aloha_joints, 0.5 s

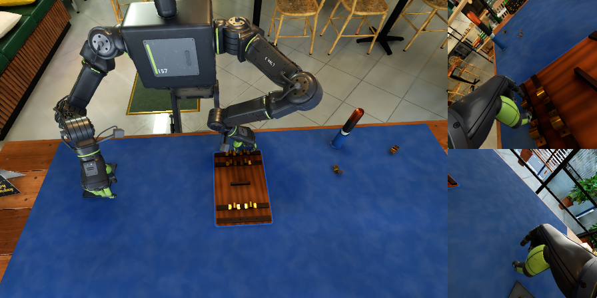R joints 29 42 -24 122 38 -90 30, 464 -220 132, 0 0 -100, 98 18 0, 23, tips 16 20 124, 15 74 126, 7 43 74, -10 40 66, -21 39 59. L joints 92 34 -132 131 -109 95 13, 279 243 30, -1 0 -100, 2 -100 0, 23, tips 15 -20 124, 15 -73 125, 7 -44 74, -10 -41 65, -22 -40 57. Torso joints 390. Base. Camera 769 155 824, -53 0 -85, 4 100 -2
[1.600, 0.588, -2.296, 2.289, -1.897, 1.662, 0.233, 0.24, 0.015, -0.020, 0.124, 0.015, -0.073, 0.125, 0.007, -0.044, 0.074, -0.010, -0.041, 0.065, -0.022, -0.040, 0.057, 0.501, 0.733, -0.419, 2.137, 0.668, -1.564, 0.524, 0.24, 0.016, 0.020, 0.124, 0.015, 0.074, 0.126, 0.007, 0.043, 0.074, -0.010, 0.040, 0.066, -0.021, 0.039, 0.059, 0.390, 0.000, 0.000, 0.000]

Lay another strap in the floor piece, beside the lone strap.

[1.647, 0.608, -2.271, 2.331, -1.850, 1.689, 0.226, 0.24, 0.015, -0.020, 0.124, 0.015, -0.073, 0.125, 0.007, -0.044, 0.073, -0.010, -0.040, 0.066, -0.021, -0.039, 0.060, 0.501, 0.733, -0.419, 2.137, 0.668, -1.564, 0.524, 0.24, 0.016, 0.020, 0.124, 0.015, 0.073, 0.126, 0.007, 0.043, 0.075, -0.010, 0.040, 0.066, -0.021, 0.039, 0.059, 0.390, 0.000, 0.000, 0.000]
